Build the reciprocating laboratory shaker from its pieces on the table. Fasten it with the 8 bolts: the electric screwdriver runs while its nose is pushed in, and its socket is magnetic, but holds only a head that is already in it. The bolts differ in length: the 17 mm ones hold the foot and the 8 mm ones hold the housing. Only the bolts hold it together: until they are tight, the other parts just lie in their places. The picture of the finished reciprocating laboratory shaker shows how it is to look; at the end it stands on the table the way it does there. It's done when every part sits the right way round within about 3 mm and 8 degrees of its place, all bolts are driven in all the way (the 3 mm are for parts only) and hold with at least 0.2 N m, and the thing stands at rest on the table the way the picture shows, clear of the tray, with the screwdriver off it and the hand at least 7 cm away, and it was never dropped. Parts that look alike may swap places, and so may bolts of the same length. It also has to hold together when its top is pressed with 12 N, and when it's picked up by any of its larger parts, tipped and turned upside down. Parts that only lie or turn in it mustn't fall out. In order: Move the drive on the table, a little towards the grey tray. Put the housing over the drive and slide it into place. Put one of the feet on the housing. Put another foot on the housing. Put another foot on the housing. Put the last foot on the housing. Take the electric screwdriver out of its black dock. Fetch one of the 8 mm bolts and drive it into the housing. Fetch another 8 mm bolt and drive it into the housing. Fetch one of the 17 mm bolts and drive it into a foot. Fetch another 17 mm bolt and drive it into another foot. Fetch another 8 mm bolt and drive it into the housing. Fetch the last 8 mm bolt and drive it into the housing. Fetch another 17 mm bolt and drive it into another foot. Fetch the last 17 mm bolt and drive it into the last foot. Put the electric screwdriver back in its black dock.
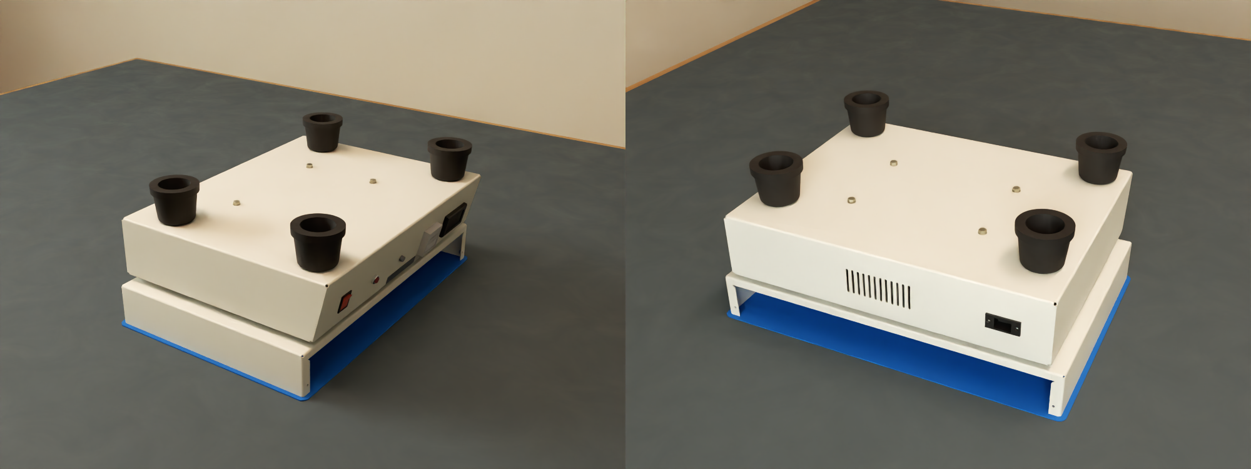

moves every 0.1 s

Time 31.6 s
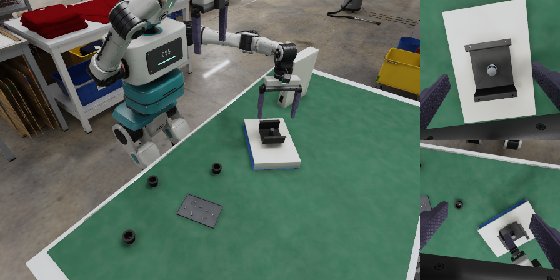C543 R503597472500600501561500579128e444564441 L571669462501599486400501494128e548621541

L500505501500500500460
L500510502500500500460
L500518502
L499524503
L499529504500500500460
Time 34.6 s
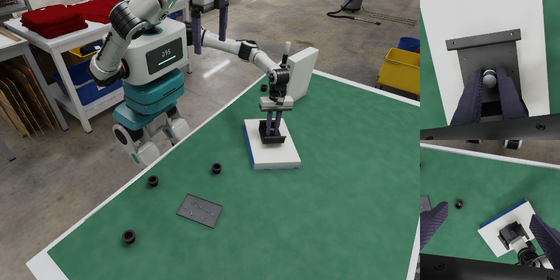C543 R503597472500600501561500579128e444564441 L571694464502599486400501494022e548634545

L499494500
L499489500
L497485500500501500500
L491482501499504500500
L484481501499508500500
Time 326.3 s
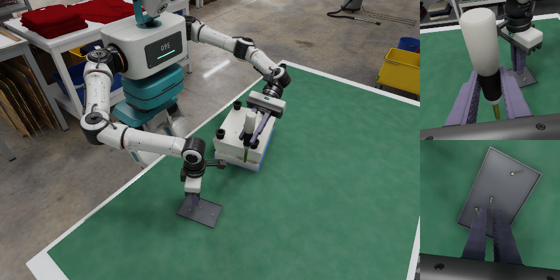C543 R490701380498600500491500400010e418627397 L532649406451546426416500555030e541624527

hold
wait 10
R500502500
R501506500
R502510500
R502513500
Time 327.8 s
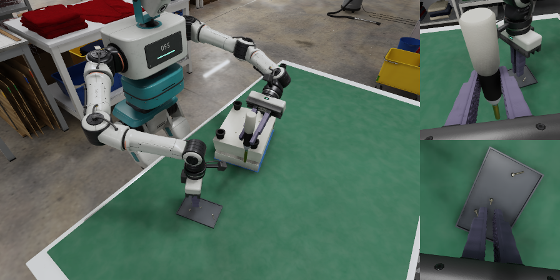C543 R490704380498600501491500400010e419628397 L532649406451546426416500555030e541624527

R502513500
R501513500
R499510500
R499506500
R499504500
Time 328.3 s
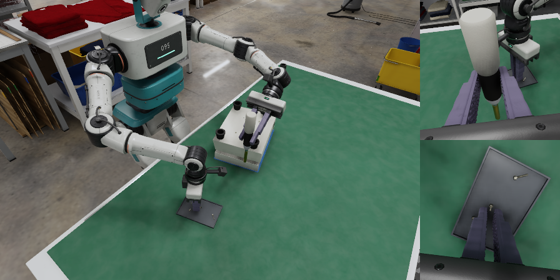C543 R490710380498600501491500400010e420630398 L532649406451546426416500555030e541624527

hold
hold
R499501500500500500490
hold
hold
hold
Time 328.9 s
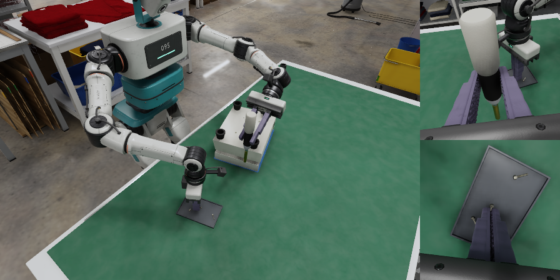C543 R490710380498600500491500400001e419631398 L532649406451546426416500555030e541624527

hold
hold
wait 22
R500500500
R500498500
R501493501
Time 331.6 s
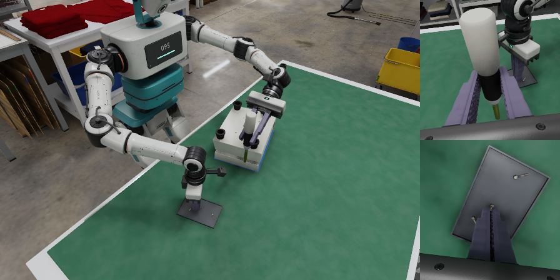C543 R490710380498600500491500400002e419630398 L532649406451546426416500555030e541624527

R504487502500499497500
R510483504501497492500
R518482509502496487500
R526484514503494480500
R534486519504492474500e472503497
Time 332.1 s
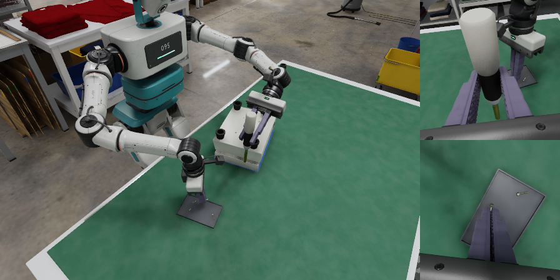C543 R498702384518598503498504400002e412629396 L532649406451546426416500555030e541624527

R538486521505491470500
R540486523505490468500
R540487523505490467500
R540486523505490467500
R540485524505490467500
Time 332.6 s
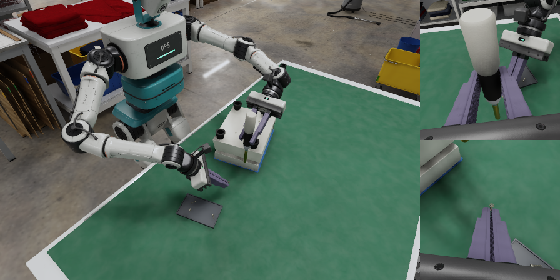C543 R520694397567571520520508402002e401638397 L532649406451546426416500555030e541623527

R537485522505491468500
R531486518504493472500
R524489514503495477500
R516493510502496484500
R509496506501497490500
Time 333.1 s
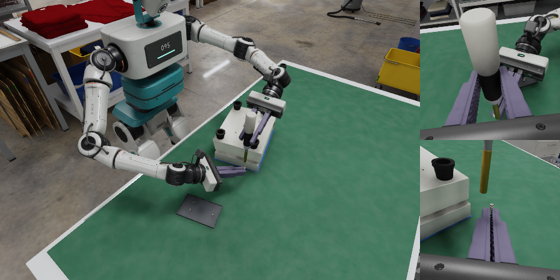C543 R535687406589532534535501406002e404656406 L532649406451546426416500555030e541623527

R504498503
R501499502500500499500
hold
hold
hold
R500500500
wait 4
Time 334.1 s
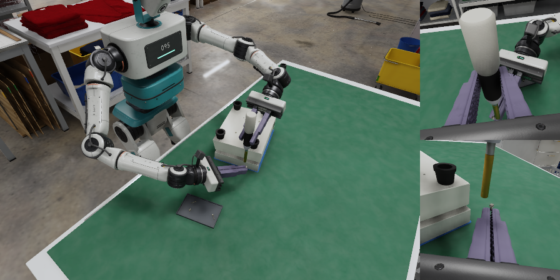C543 R536686407589528535536500407002e405658408 L532649406451546426416500555030e541623527

hold
hold
hold
R500500500
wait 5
R500500501500500500509
R499499502
R498498504
R497497505
R497496505
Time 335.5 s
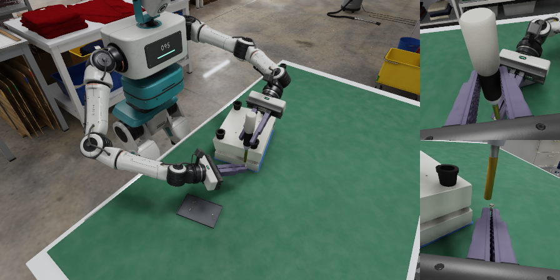C543 R536686408589528535536500407002e404658407 L532649406451546426416500555030e541623527

R498494505500500499500
R499493503501500497500
R500493502503500494509
R501494501503500492500
R501493501504500490500
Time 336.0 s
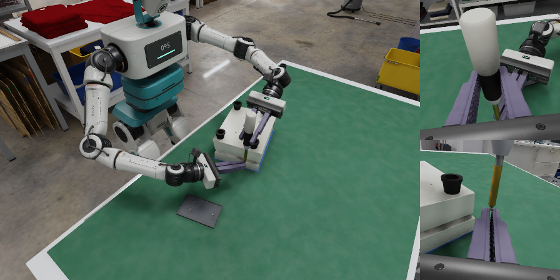C543 R535683409591520535536500407003e402661410 L532649406451545425416500555030e541623527

R501492501504500490500
R501493500503500492500
R501493500501500495500
R500493501
R500494501501500497500
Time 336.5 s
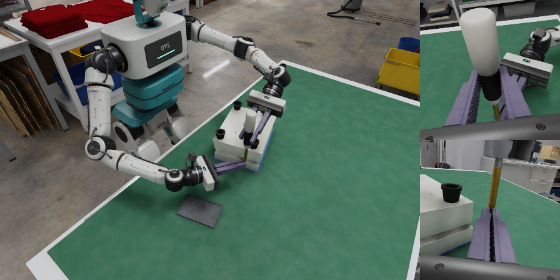C543 R535681410593509536536500407003e403666414 L532648406451545425416500555030e541623527

R500495501503499493500
R501498501503500492500
R501503501502500495500
R500504501
hold
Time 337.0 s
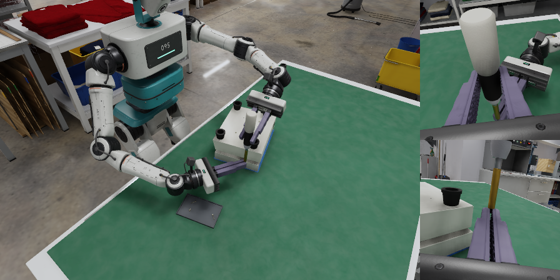C543 R535681410593500536536500407002e406670418 L532649406451545425416500555030e541623527

R500501500
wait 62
R500500501500500500515
hold
hold
hold
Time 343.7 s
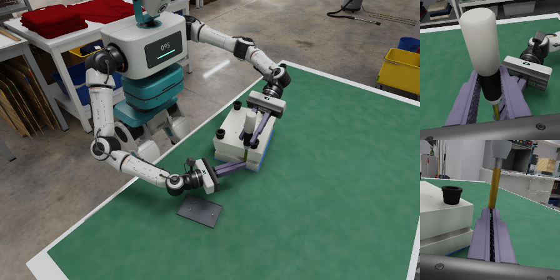C543 R536682410593500536536500407005e406670418 L532649406451546426416500555030e541623527

hold
hold
hold
R498501499 L500497500
R495501498 L500494500
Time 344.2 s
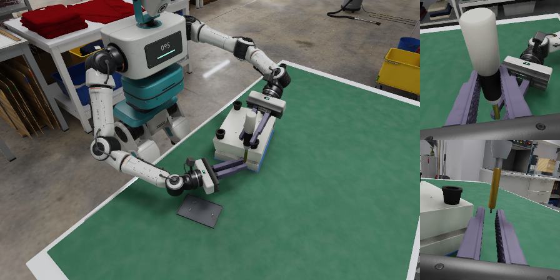C543 R535682410593500536536500407017e406670418 L532649406451546426416500555030e541623527

R490503496501499502500 L498491504500501500500
R486506495504497504497 L495491510500503500500
R482509494508495509509 L493494519500505500500
R480510493511493514500 L492497529500507500500
R478510492514492520500 L493500539500508500500
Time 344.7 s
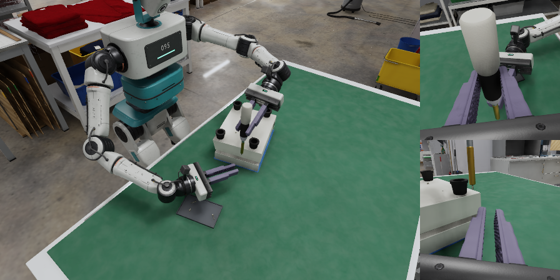C543 R526686406589510545542520412014e402666413 L529646416445546430421500561030e544623533

R477511492516492524497 L495503547499509501500
R477510491516494527500 L499505551500510501500
R478509491515497529500 L503505552500510501500
R479508490513500530500 L505503551500509500500
R479508490512503531500 L507503551500509500500
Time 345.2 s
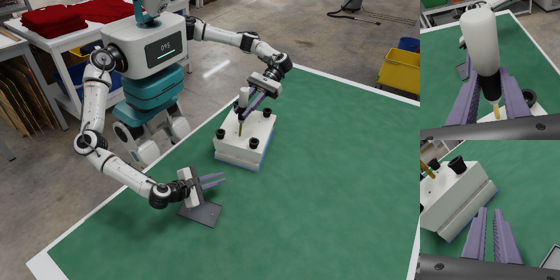C543 R514691401572539557524563426011e403652403 L530648444435546440432500574030e550627553

R480507490510506531500 L509502551500509500500
R480507490508509531500 L509502551500509501500
R481506490507511530500 L509502551501510501500
R482506489506514529500 L509501551501510500500e501496523
R483506489504516529503 L510501547500510500500
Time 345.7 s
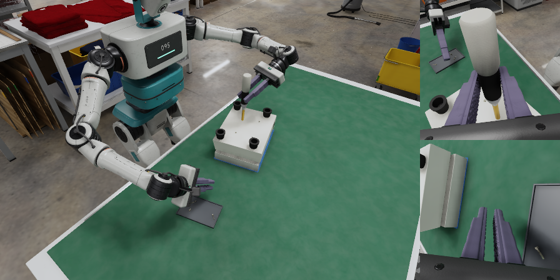C543 R503695395553568551468571438011e403639398 L535650472425546452446500584030e551628569

R483505490503518528500 L508501542500509500500
R484504490501520526500 L506501531500508501500
R484504489500522525497 L504500521500506501500
R486504489499523524500 L502500511
R487505490497524523500
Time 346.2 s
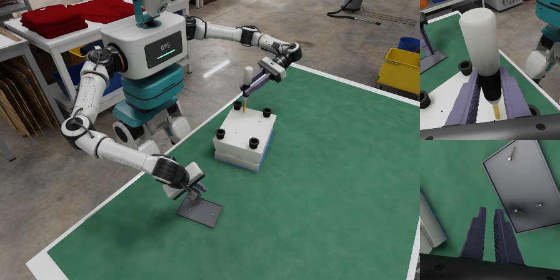C543 R494698389531589534418543463011e403631396 L537650485421545460455500589030e551627574

R488504490496525521500
R488504490495527519500
R488504490494528518500
R489503490492528516500
R491503492492526514500
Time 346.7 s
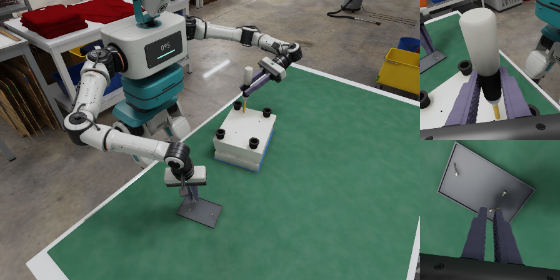C543 R488700383510599511401509508011e407625395 L537650484420545460455499589030e551627574

R492503493493523512503e512492500
R494503494494517509500
R496501496496511505500
R497501499498506503500
R499501499499502501497
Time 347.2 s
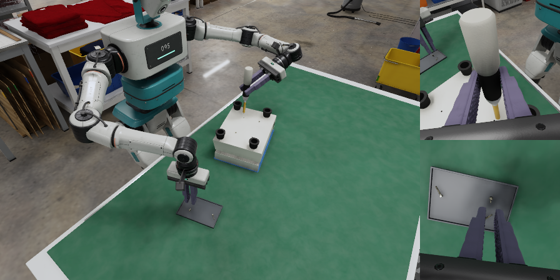C543 R485701381500600502405499532014e412623395 L537650484420545460455499589030e551628574

R500500500
hold
hold
hold
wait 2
R500500500500500500503
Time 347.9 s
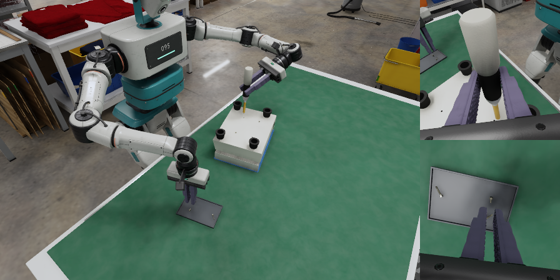C543 R485701381500600502405499532011e412623395 L537650484420545460455499589030e551628574

hold
hold
R500500500500500500497
R500500500500500500497
hold
hold
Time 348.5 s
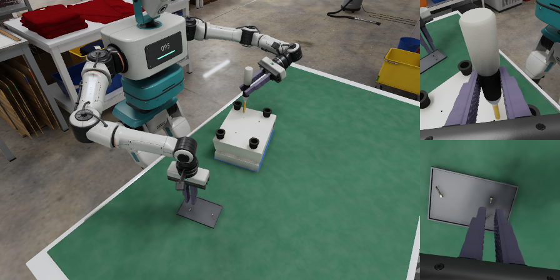C543 R485701381500600502405499532008e412623395 L537650484420545460455499589030e551628574

hold
hold
hold
hold
L500501500
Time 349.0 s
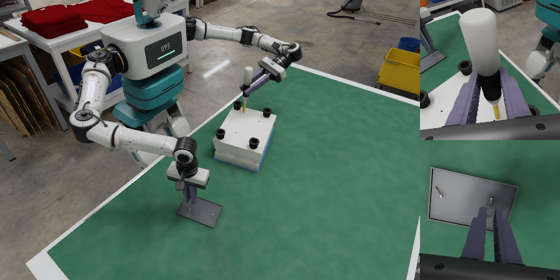C543 R485701381500600502405499532011e412623395 L537650484421545460455499589030e551628574

L500504499
R500500500500500500503 L499506497
L499507496
L499506497
R500500500500500500497 L500504498
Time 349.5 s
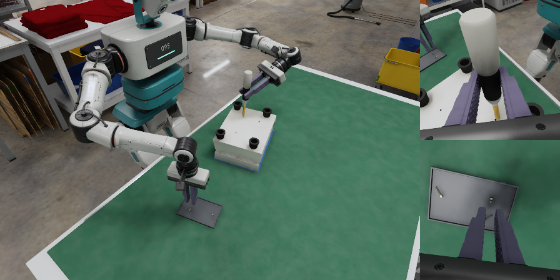C543 R485701381500600502405499532014e412623395 L537654483420545460455499589030e551629573

R500500500500500500497 L500502499
L500501500
L500501500
hold
hold
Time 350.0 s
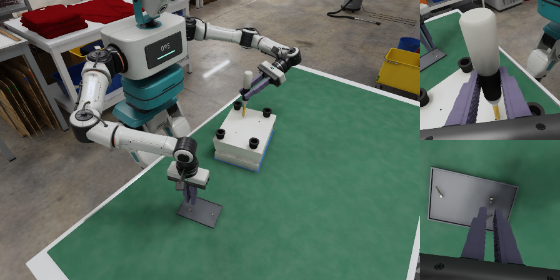C543 R485701381500600502405499532011e412623395 L537654483420545460455499589030e551630573

hold
hold
hold
R500500500500500500503
hold
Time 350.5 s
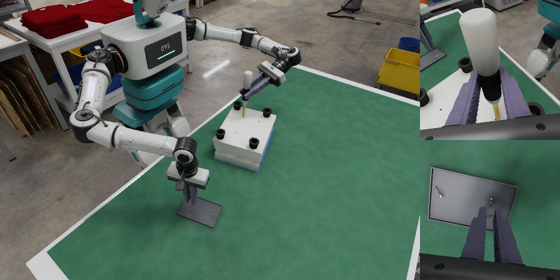C543 R485701381500600502405499532013e412623395 L537654483420545460455499589030e551630573

hold
R500500500500500500497
hold
hold
R500500500500500500509
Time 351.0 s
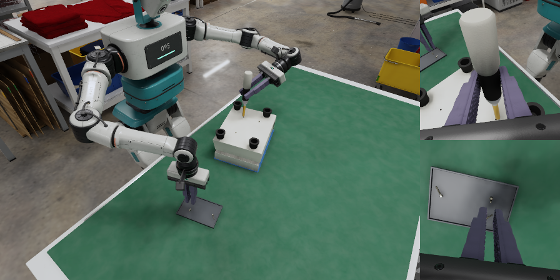C543 R485701381500600502405499532011e412623395 L537654483420545460455499589030e551630573

hold
hold
hold
R500500500500500500497
hold
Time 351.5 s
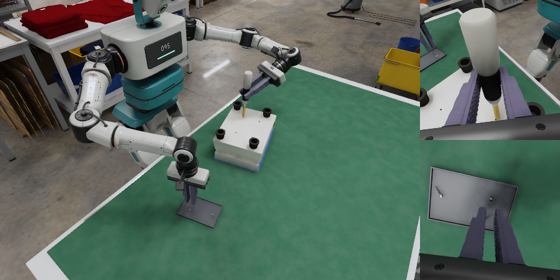C543 R485701381500600502405499532013e412623395 L537654483420545460455499589030e551630573

L501499499
R500500500500500500496 L501498498
L501498497
L501499497
L500500499
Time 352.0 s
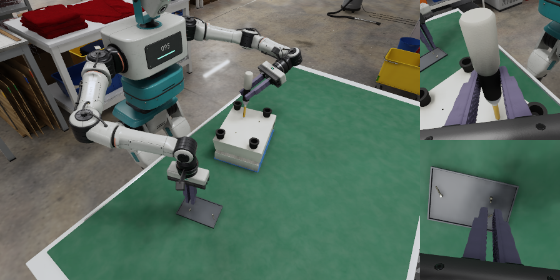C543 R485701381500600502405499532009e412623395 L537654482420546460455499589030e551629572

L500501500
L500501501500500500500e500496500
L501501500
L501502500
L500503500
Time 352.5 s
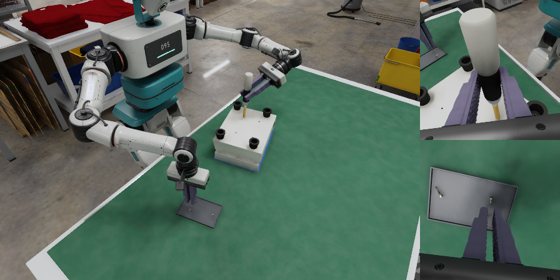C543 R485701381500600502405499532009e412622395 L538655482420545460455499589030e550629572

hold
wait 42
L500502500
L500503500
L500504500
L501505500
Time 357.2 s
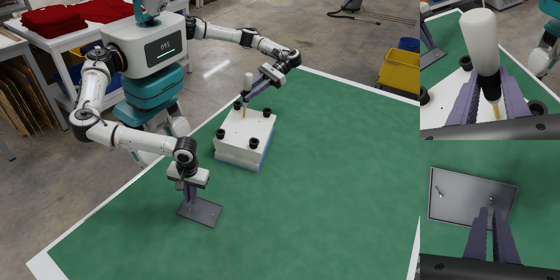C543 R485701381500600502405500532009e412622395 L538656482420545460455500589030e550629572

L501505500
L500505500
L500505500
hold
hold
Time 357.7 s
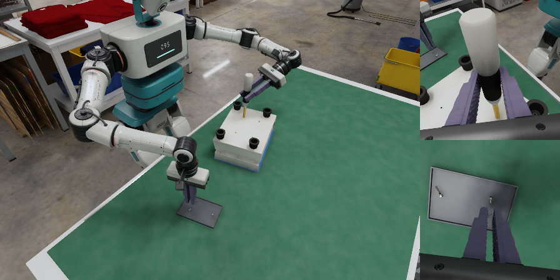C543 R485701381500600502405500532009e412622395 L538656482420545460455500589030e550629572

hold
hold
hold
hold
hold
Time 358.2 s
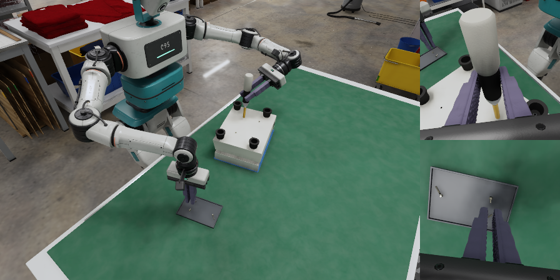C543 R485701381500600502405500532009e412622395 L538656482420545460455499589030e550629571

hold
hold
hold
hold
hold
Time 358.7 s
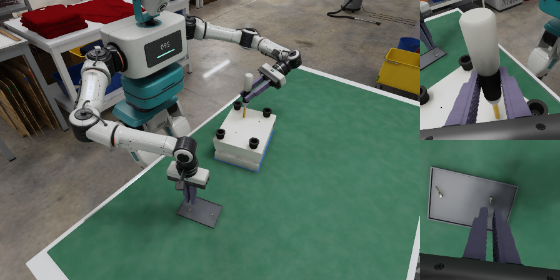C543 R485701381500600502405500532009e412622395 L538656482420545460455499589030e550630571

L500504500
R500503499500499500500 L500505500
R500506498500498500500 L500506500
R500511498500496500500 L500506500
R500513498500495500500
